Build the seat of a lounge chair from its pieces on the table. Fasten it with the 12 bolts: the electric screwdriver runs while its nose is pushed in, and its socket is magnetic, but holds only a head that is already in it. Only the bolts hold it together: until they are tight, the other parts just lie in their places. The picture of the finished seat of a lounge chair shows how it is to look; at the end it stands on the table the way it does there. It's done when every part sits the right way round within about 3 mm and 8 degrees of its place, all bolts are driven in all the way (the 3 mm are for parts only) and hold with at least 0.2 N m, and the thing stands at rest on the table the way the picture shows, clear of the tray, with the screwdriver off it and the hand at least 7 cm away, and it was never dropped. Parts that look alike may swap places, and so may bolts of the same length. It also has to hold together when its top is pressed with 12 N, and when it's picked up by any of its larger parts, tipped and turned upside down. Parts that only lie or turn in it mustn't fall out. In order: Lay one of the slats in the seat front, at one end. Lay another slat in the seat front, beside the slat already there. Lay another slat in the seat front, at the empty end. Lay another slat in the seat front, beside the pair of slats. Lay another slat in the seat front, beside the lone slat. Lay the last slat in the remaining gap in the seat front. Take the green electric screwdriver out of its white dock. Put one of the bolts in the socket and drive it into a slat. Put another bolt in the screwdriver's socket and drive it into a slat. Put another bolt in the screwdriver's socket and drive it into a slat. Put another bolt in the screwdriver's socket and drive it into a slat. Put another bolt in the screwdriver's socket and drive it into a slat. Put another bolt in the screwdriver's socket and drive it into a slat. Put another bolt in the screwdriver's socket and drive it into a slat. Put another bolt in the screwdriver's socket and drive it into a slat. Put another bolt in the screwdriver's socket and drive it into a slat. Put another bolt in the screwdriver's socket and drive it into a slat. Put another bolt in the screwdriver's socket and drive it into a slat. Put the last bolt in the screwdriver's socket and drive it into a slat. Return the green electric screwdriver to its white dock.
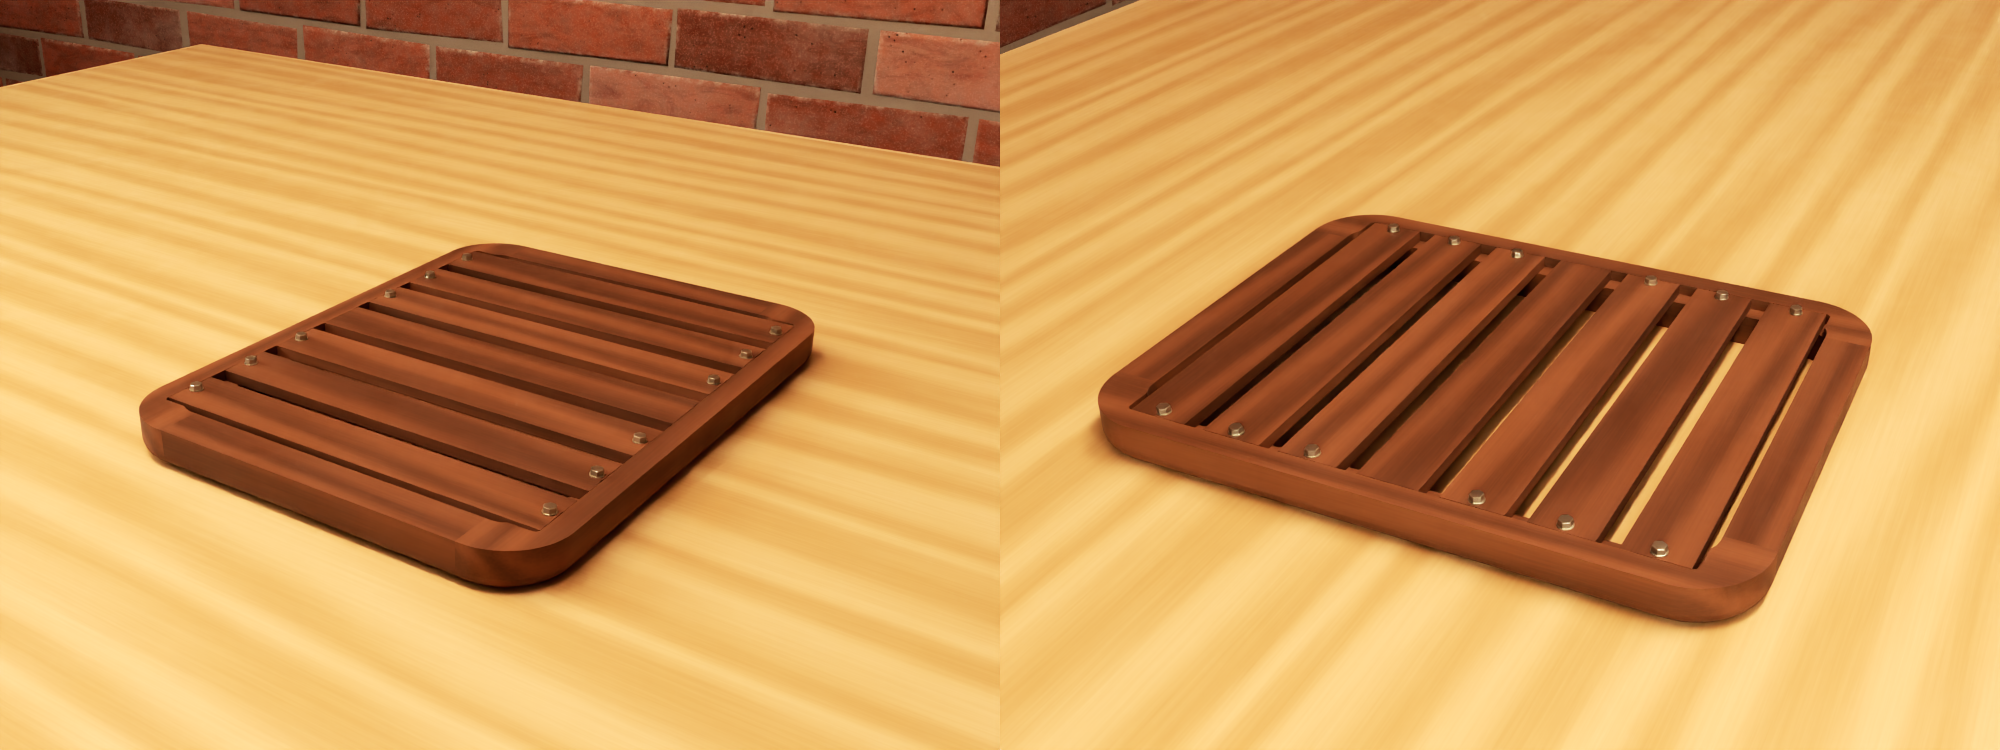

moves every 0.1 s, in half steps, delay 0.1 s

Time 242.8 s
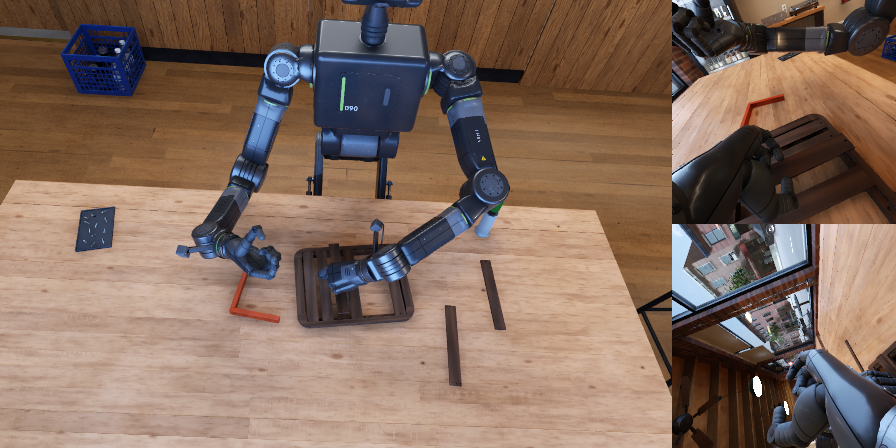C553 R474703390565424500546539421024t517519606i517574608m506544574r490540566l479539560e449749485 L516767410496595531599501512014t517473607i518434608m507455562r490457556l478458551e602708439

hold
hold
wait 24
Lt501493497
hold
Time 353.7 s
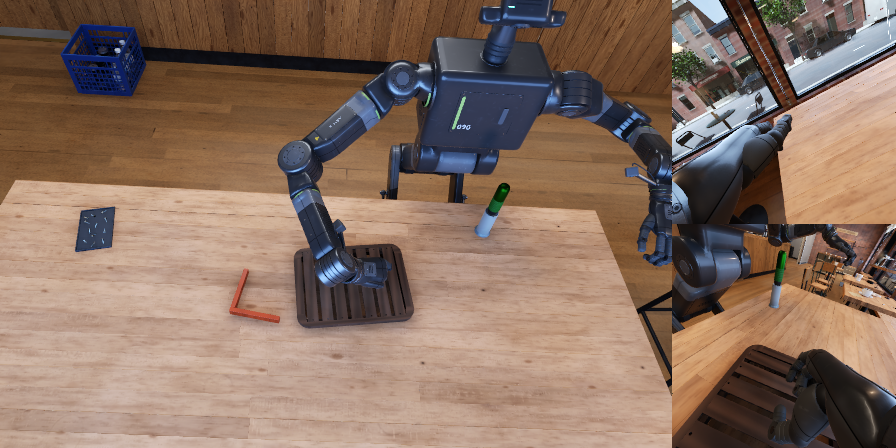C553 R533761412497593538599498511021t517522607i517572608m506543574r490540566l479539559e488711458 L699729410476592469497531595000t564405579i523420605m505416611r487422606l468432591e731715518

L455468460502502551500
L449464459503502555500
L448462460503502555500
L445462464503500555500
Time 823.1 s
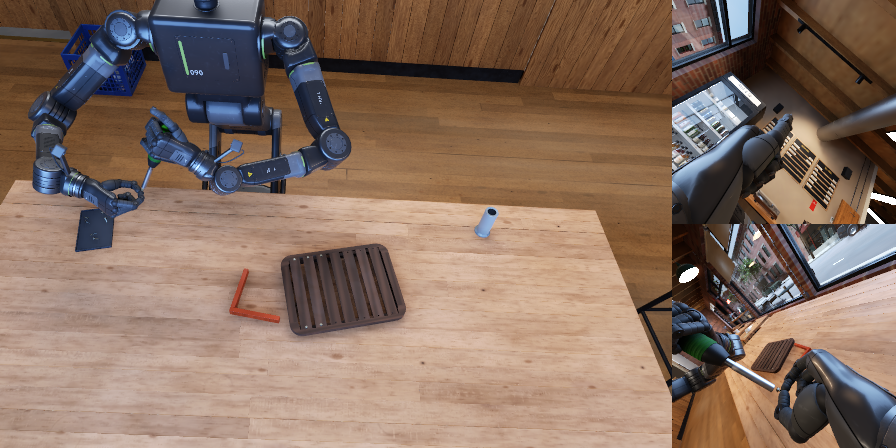C553 R389725444584528546546507411000t518541605i519553607m507545563r490543556l478542551e308724513 L404676462441469575554554565000t565405579i521463571m505467568r489472562l472461573e507718480

hold
hold
hold
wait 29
R502494503498502501500
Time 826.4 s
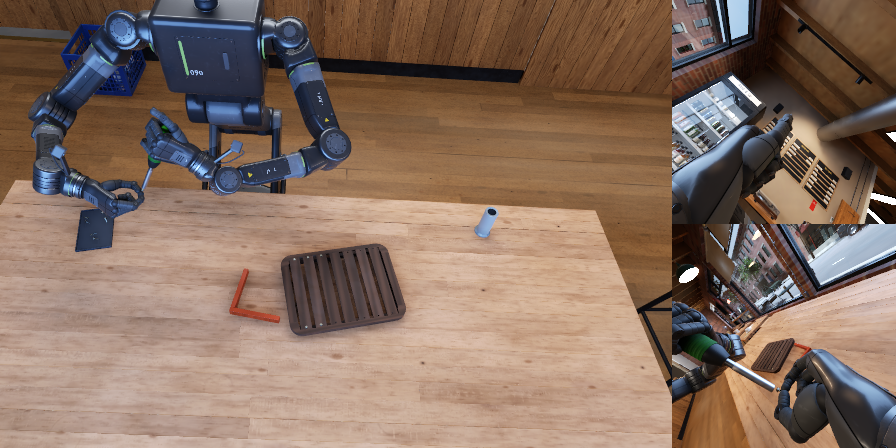C553 R389725444584528546546507411000t518541605i519553607m507545563r490543556l478542551e309724513 L404676462441469575554554565000t565405579i521463571m505467568r489472562l472461573e507718480

R505492504497504499500
R505492504e493492504
R505492504
R504492502501498502500
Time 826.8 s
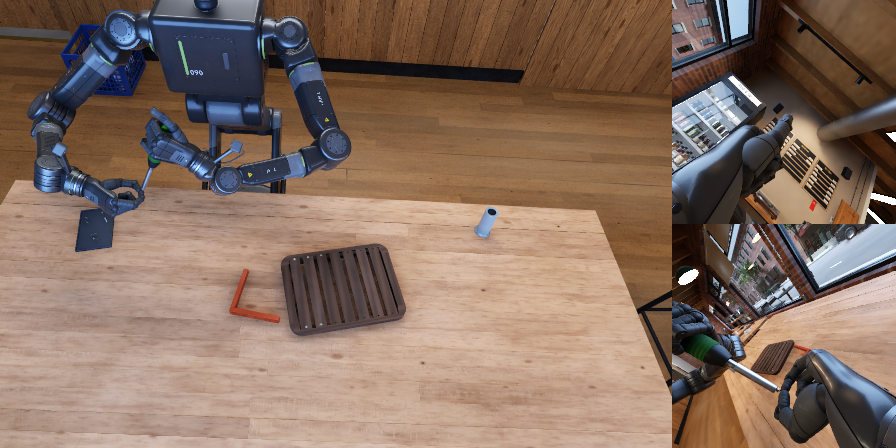C553 R389724444585528544544506410000t518541605i519553607m507545563r490543556l478542551e307723514 L404676462441469575554554565000t565405579i521463571m505467568r489472562l472461573e507718480

R504492502504494502500
R504492502506488501500
R503492501507486503500
R504494499507484503500
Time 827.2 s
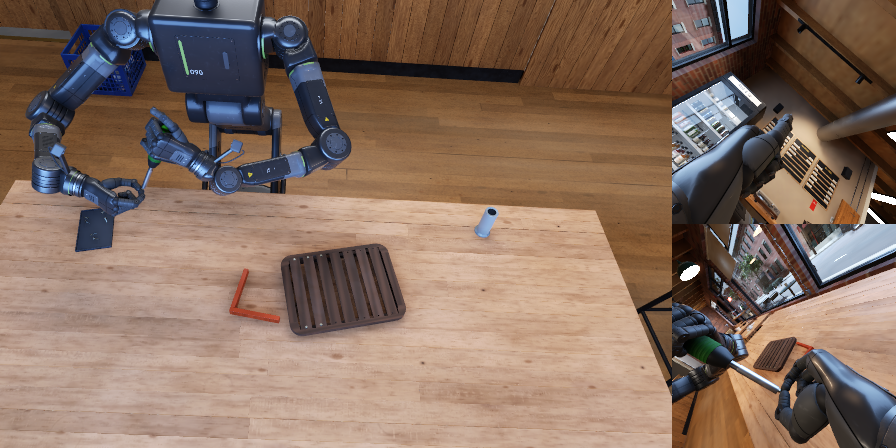C553 R389723445582528550550510414000t517541605i519553607m507545563r490543556l478542551e309722511 L404676462441469575554554565000t565405579i521463571m505467568r489472562l472461573e507718480

R503494498509482503500
R507494500509480503500
R508496502508482502500 L502498503500500500500
R507496503503492501500
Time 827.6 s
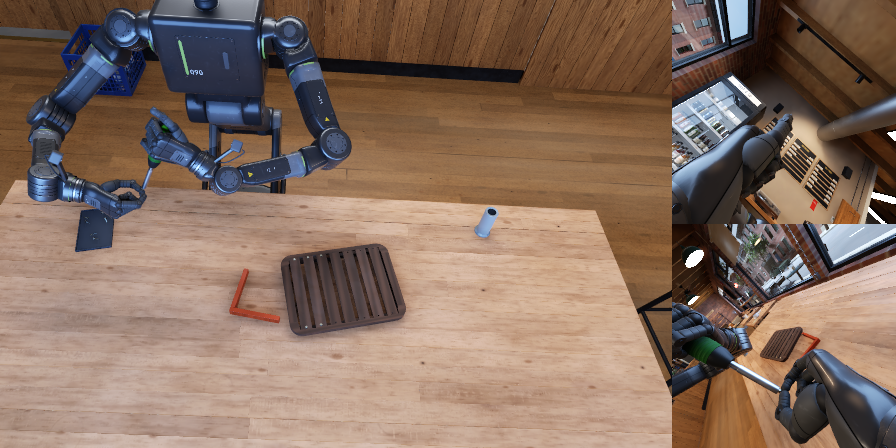C553 R390722444575526562560516421000t517541605i519553607m507545563r490543556l478542551e313721504 L404676462441470575554554565000t565405579i521463571m505467568r489472562l472461573e507717480

R503496505497504499500
R502494506493512500500
R499496506492516498500
R499498503493512497500t502507496
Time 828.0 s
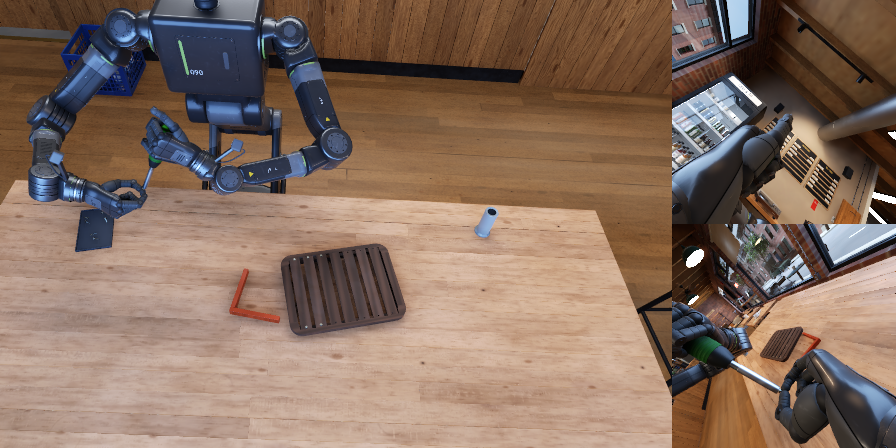C553 R390722445578527557555513418000t517541605i519554607m507545563r490543556l478542551e311722507 L404676462441470575554554565000t565405579i521463571m505467568r489472562l472461573e508717481

R498502501
R494510499500498500500
R492516498504494502500
R492520498
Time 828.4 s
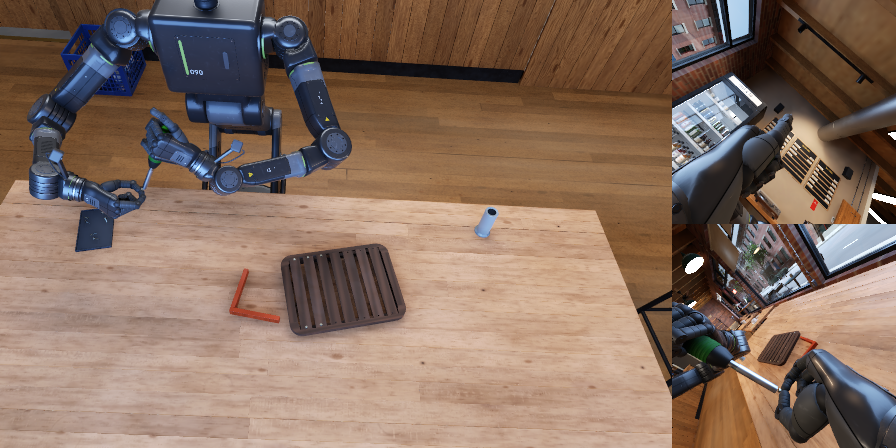C553 R389724444579527555554512417000t518541605i519554607m507545563r490543556l478542551e311722508 L404676462441469575554553565000t565405579i521463571m505467568r489472562l472461573e507718481

R493518500
R496514501
hold
hold
